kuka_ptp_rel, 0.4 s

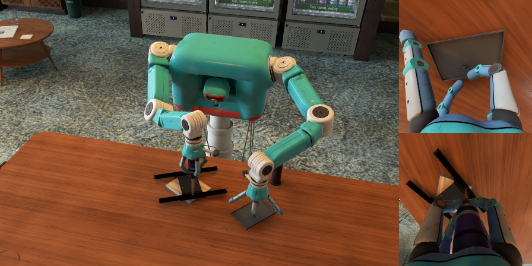R joints 70 -2 -27 63 37 -116 106, 512 12 156, 2 1 -100, 58 -81 0, 23, tips 0 -16 122, 18 0 122, 0 21 122, -18 0 122. L joints 72 48 -78 79 -95 76 -138, 536 257 44, 0 0 -100, -100 6 0, 15, tips 0 14 111, 94 0 110, 0 -14 111, -95 0 110. Torso joints 406. Base. Camera 1626 329 1156, -79 -21 -58, -26 96 1

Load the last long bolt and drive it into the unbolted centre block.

R: PTP_REL {A1 1.17, A2 2.74, A3 -4.80, A4 -0.07, A5 6.04, A6 2.53, A7 -2.62}
R: GRIP(7.9)
L: PTP_REL {A1 -0.18, A2 -0.17, A3 -0.08, A4 -0.23, A5 -0.09, A6 -0.18, A7 -0.09}
L: GRIP(14.4)
SET_torso({t1 1.9})
